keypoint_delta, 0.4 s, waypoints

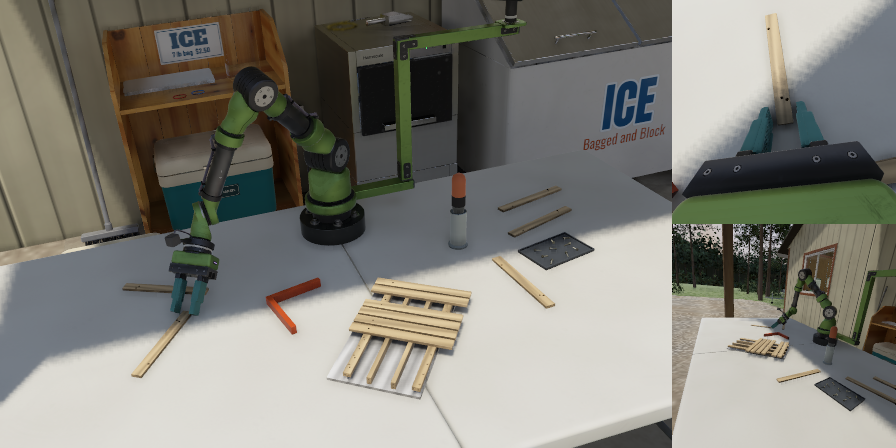R -397 843 1177, -21 70 -68, -95 0 30, 35. Camera 1622, -4 49 87, 100 8 0

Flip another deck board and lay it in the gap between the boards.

R500500500494500502506500498
